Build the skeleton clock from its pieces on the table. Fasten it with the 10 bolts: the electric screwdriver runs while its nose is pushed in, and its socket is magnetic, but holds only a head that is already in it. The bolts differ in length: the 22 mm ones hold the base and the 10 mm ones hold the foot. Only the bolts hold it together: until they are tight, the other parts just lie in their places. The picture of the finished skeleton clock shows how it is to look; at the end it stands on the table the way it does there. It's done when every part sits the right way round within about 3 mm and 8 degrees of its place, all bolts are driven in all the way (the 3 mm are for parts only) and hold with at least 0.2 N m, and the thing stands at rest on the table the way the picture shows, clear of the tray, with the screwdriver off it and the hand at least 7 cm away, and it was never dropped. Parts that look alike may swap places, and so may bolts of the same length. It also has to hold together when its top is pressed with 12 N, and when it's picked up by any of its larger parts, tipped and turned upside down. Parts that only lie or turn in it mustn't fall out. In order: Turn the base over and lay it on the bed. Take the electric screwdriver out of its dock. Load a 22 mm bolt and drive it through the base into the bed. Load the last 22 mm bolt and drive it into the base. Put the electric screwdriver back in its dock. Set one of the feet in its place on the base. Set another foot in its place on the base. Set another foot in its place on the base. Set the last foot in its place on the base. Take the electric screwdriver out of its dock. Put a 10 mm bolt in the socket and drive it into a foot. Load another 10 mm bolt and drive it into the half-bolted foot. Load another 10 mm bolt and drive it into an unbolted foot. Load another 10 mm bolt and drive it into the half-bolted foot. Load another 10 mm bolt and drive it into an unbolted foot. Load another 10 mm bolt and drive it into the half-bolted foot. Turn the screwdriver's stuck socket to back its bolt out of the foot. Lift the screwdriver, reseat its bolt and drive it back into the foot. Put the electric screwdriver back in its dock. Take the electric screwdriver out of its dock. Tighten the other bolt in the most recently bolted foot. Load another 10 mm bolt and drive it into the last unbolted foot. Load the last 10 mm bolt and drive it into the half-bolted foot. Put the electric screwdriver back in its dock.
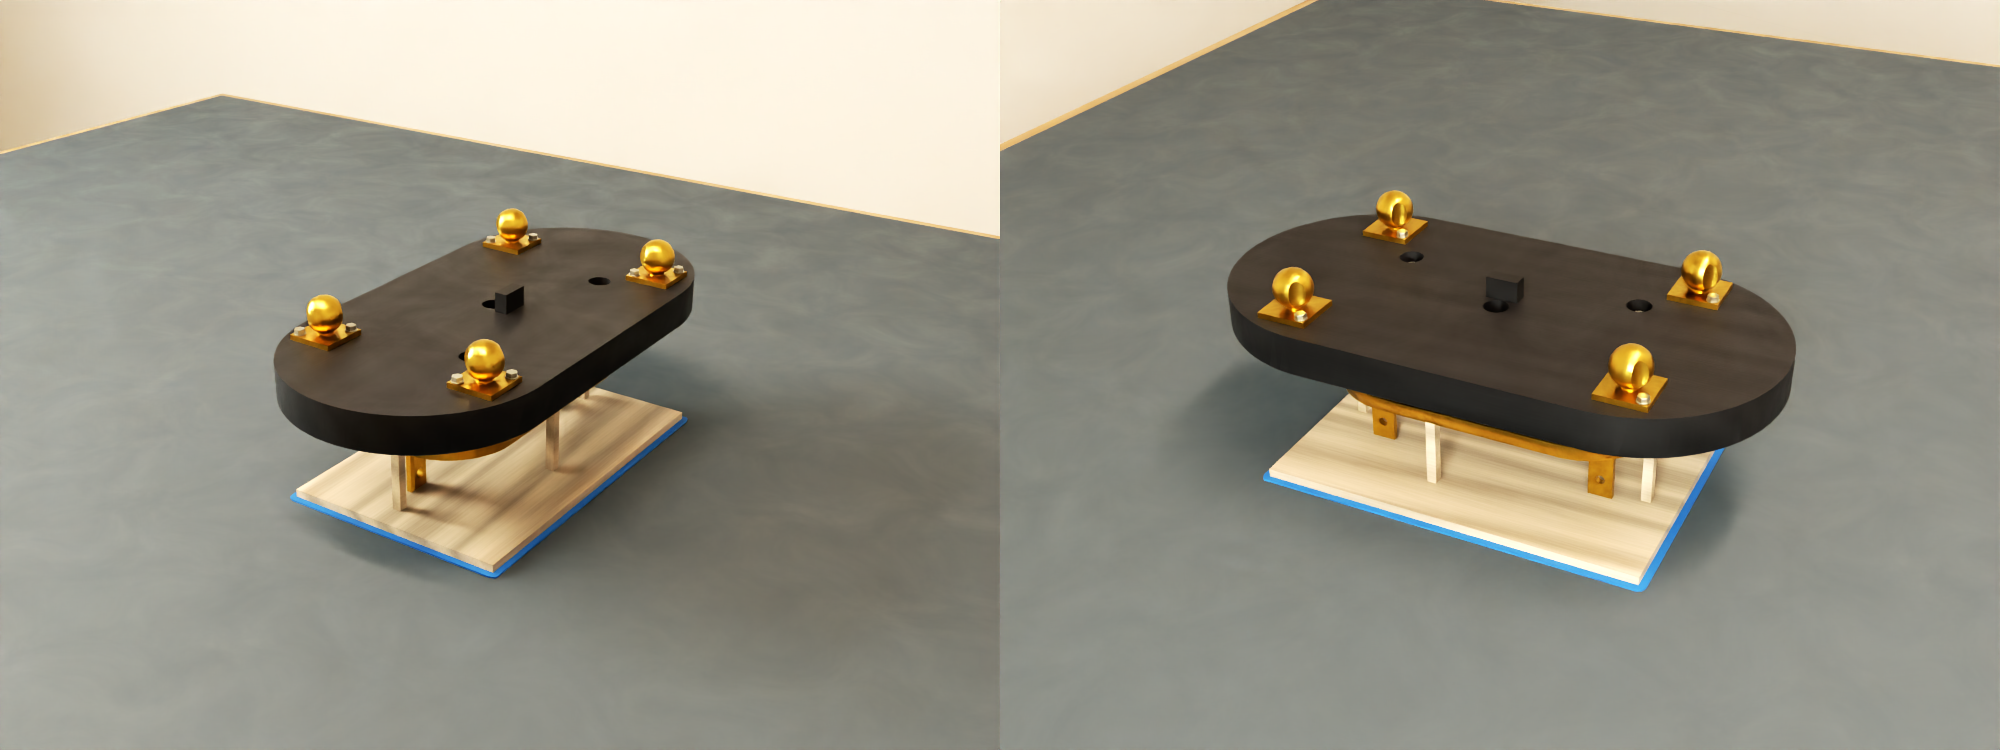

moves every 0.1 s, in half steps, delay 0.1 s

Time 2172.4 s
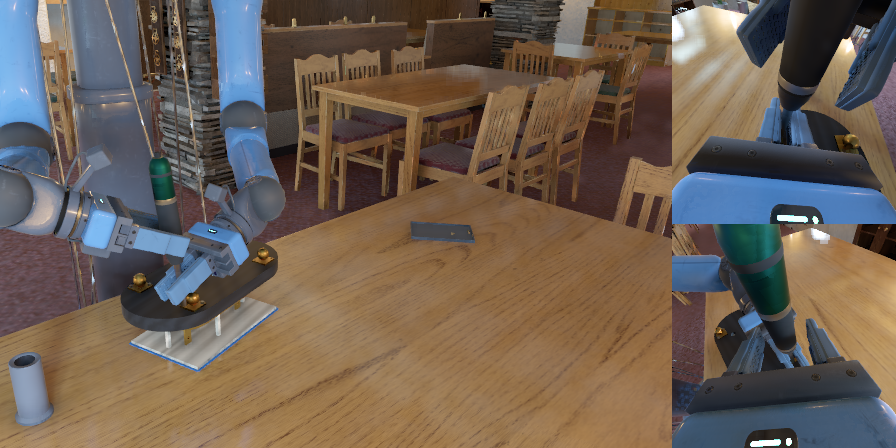C523 R447588453582540541546497411059e371571504 L442607447448537423419506558014e456571568

L502500500502484502500
L502500500500484500500
L504500501502484502500
L504500501502484502500
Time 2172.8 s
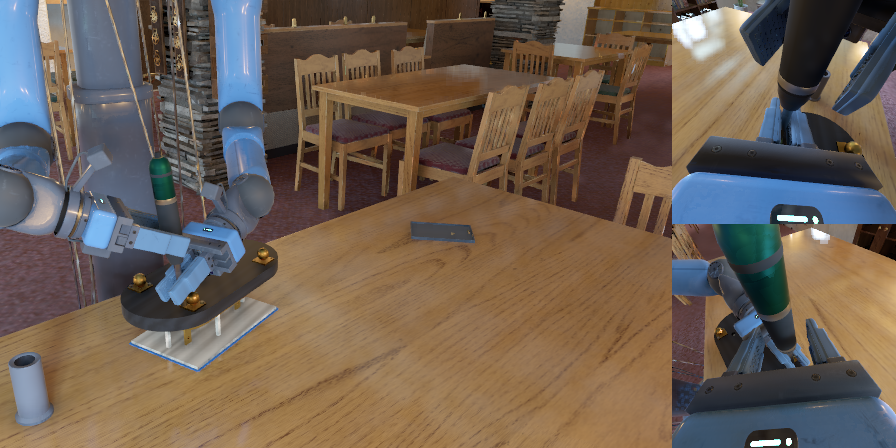C523 R447588454582540541546497411059e371571504 L443607446458537417412506548014e454572571

L502500502502490502500
hold
hold
hold
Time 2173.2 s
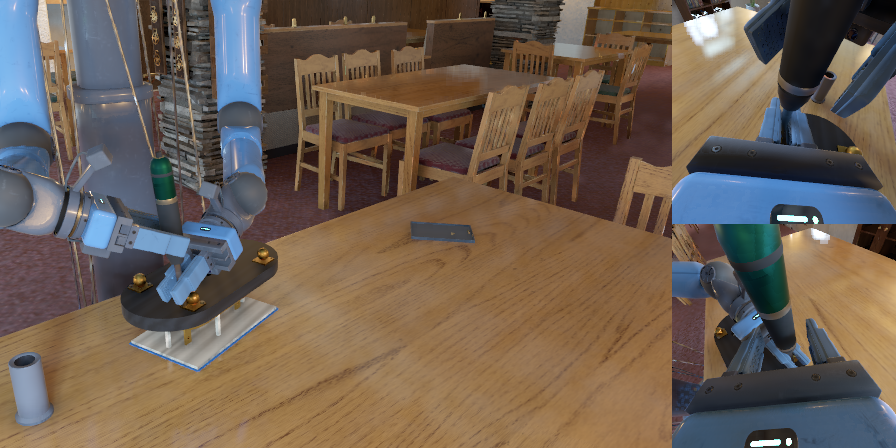C523 R447588453582540541546497411059e371571504 L444607446463537415410506542014e453573574

hold
hold
hold
hold
